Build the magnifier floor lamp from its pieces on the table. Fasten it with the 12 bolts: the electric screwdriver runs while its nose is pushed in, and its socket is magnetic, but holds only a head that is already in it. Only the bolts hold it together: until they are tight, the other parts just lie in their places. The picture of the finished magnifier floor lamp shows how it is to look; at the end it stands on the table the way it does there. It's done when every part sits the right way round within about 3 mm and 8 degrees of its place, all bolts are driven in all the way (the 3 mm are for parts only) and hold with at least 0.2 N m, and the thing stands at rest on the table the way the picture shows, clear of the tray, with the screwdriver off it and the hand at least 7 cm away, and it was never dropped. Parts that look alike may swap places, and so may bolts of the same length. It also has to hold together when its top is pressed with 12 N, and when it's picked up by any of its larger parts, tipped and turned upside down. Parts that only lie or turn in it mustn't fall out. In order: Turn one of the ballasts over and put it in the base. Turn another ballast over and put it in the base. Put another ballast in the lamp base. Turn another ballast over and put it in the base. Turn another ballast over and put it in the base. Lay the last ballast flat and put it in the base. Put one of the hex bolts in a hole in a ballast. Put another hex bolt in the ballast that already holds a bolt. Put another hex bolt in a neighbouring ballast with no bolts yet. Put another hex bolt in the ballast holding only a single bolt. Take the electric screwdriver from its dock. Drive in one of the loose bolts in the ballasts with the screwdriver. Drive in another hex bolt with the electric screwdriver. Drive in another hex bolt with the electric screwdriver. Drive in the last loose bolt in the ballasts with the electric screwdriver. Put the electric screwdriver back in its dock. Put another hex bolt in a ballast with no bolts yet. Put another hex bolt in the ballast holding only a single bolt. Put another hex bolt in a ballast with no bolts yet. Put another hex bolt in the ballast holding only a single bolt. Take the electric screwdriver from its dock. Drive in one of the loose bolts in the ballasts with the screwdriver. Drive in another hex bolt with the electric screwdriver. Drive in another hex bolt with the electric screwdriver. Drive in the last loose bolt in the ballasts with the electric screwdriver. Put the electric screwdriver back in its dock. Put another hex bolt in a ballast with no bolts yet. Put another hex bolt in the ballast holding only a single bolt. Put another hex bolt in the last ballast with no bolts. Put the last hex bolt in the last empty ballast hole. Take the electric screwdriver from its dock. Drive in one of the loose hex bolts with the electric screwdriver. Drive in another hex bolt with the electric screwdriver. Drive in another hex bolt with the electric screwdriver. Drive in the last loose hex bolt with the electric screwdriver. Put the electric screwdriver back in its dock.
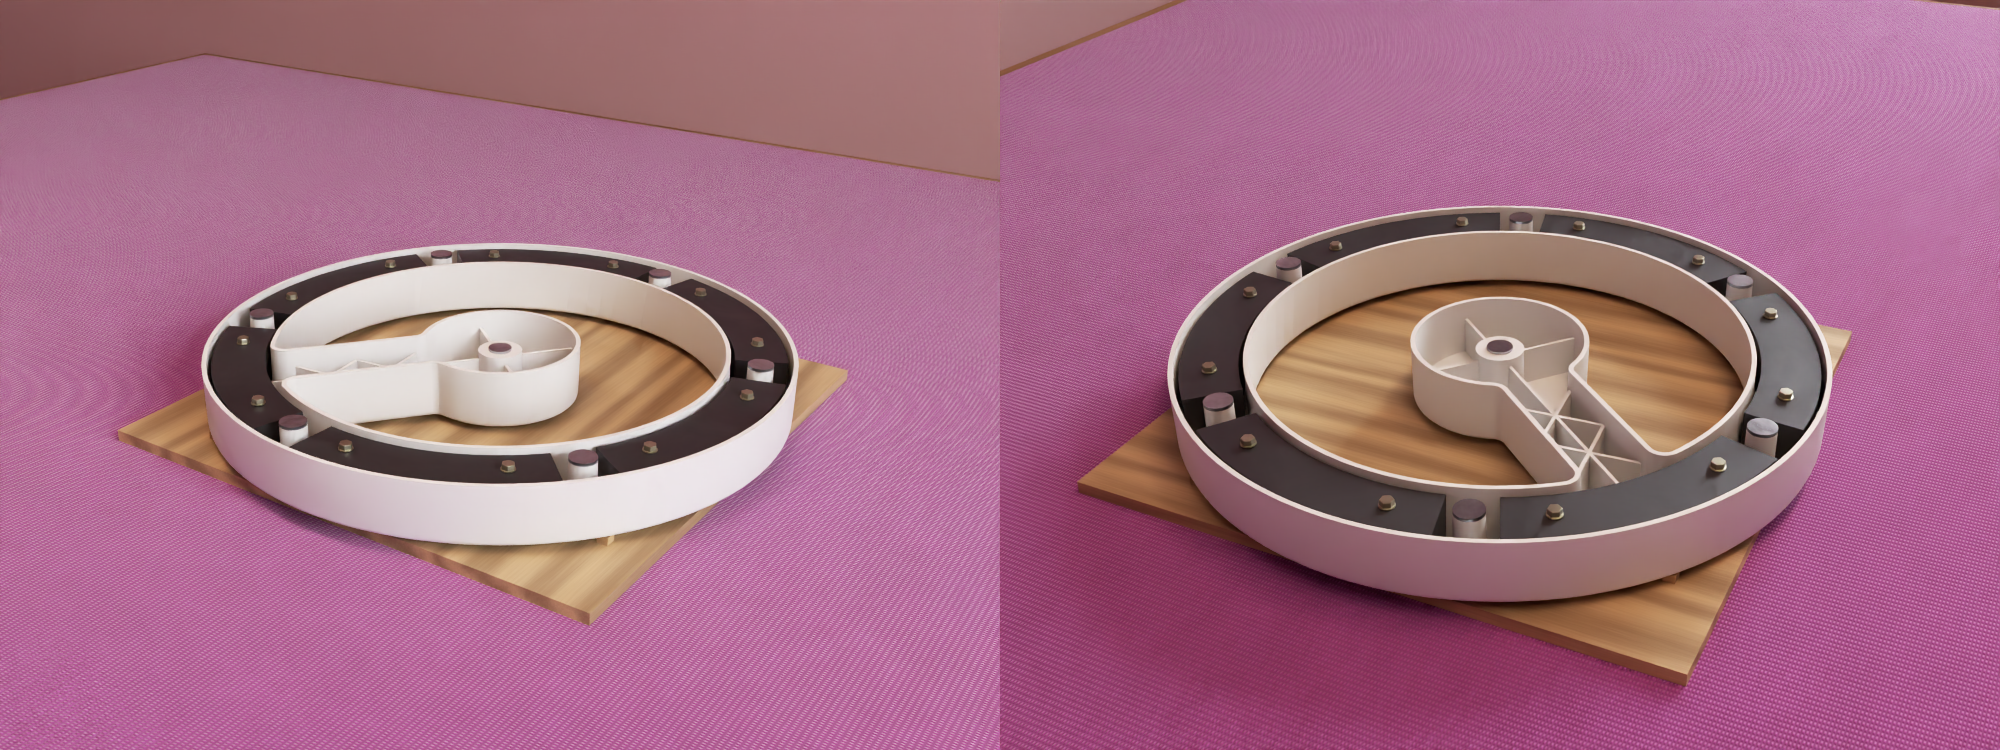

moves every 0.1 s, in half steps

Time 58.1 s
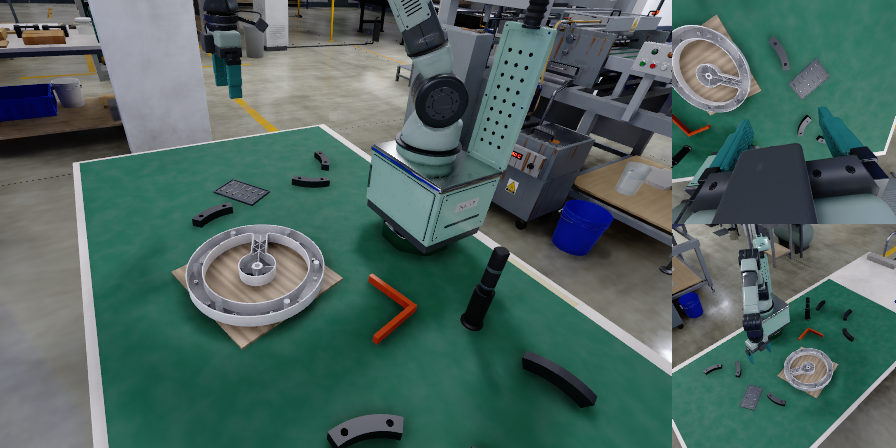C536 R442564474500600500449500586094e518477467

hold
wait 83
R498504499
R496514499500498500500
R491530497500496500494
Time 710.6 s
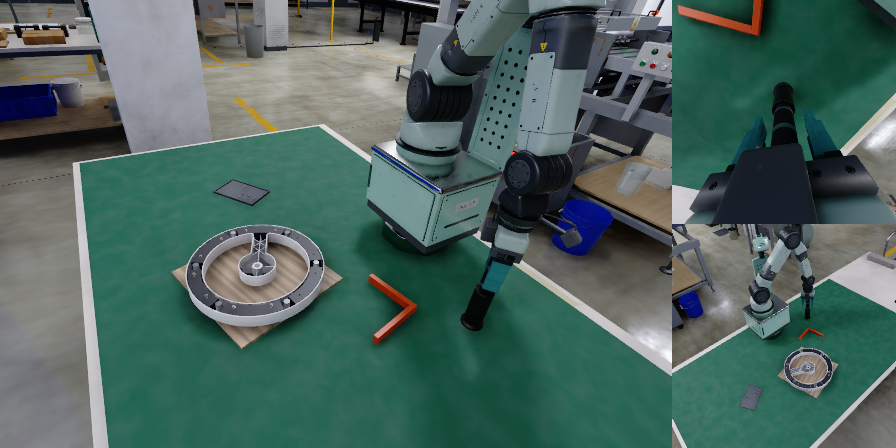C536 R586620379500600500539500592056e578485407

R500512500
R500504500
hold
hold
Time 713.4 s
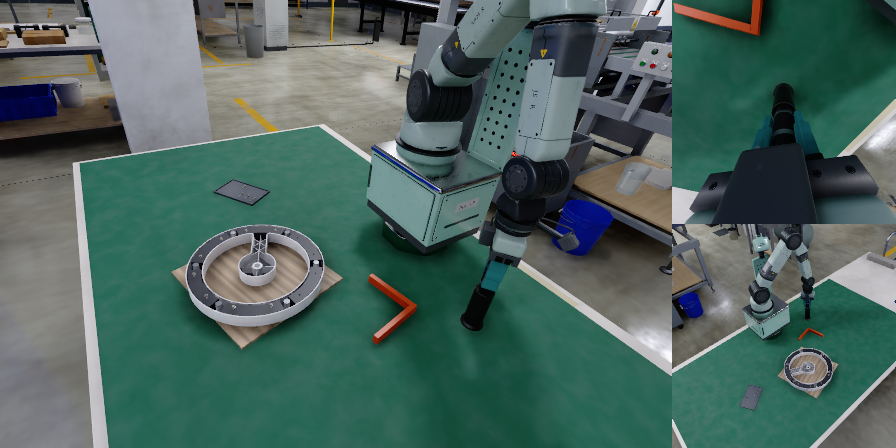C536 R586621379500600500539500592029e578485407

R501454498
R501436498e476462549
R500422500
R491418501
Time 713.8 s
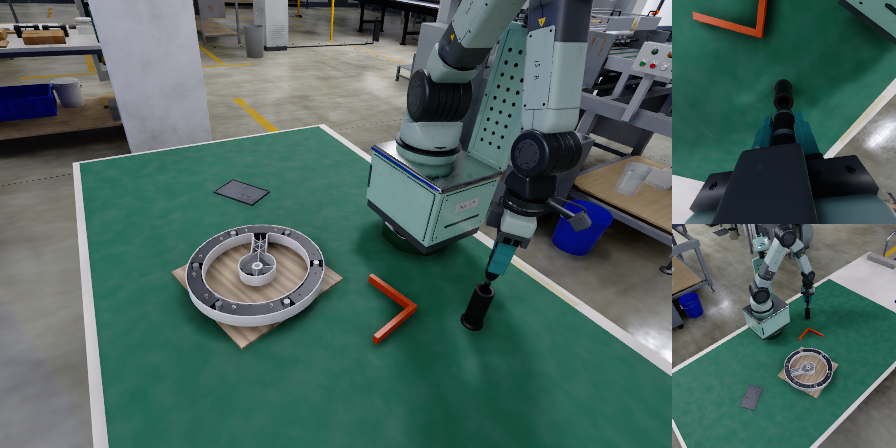C536 R586608379500600500539500592029e574478417

R478426503
R458440504
R433460508
R411474510
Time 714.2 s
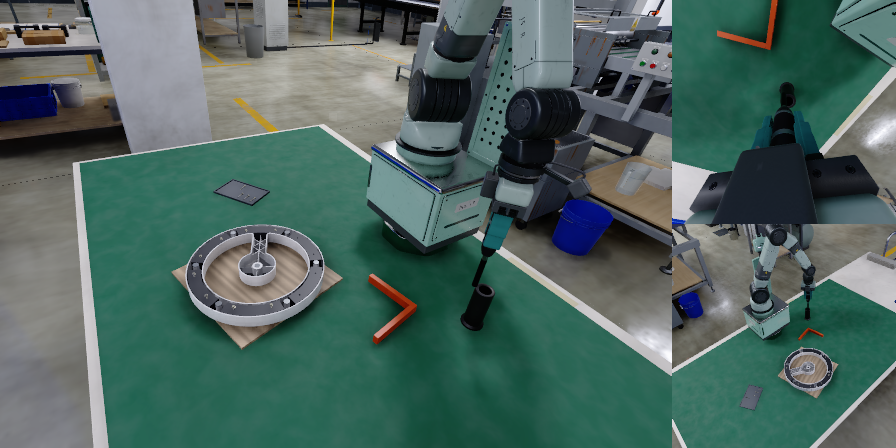C536 R577595380500600500539500592029e568471429

R403486510
R399490510
R394492511
R392494510
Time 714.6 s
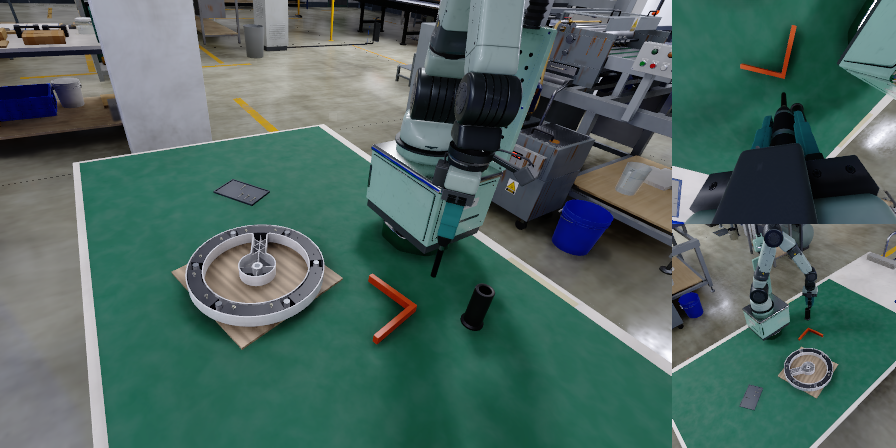C536 R556593383500600500539500592029e560470433

R392496510
R394498511
R394498511
R396500511
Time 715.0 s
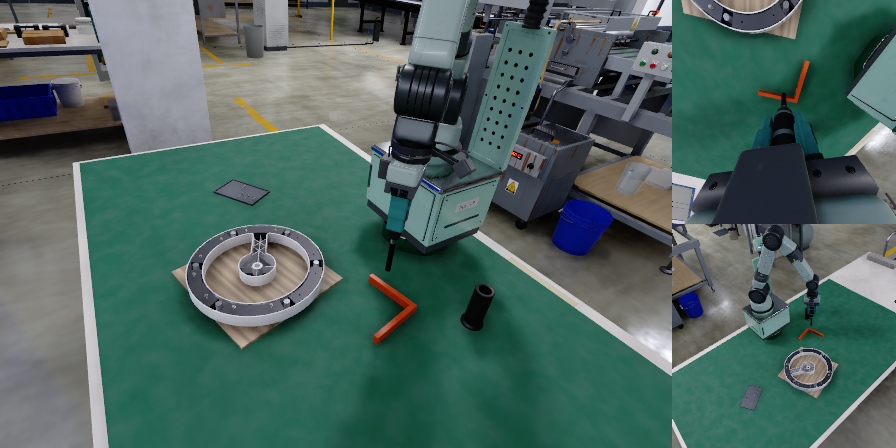C536 R533593385500600500539500592029e553471433

R394502511
R394504511
R394506511
R396508511
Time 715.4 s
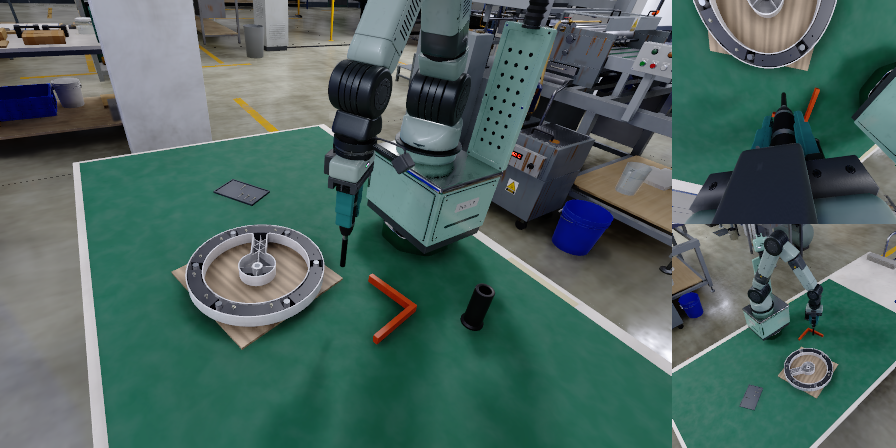C536 R510594387500600500539500592029e543474430

R394508511
R393510513
R397510509
R394512511
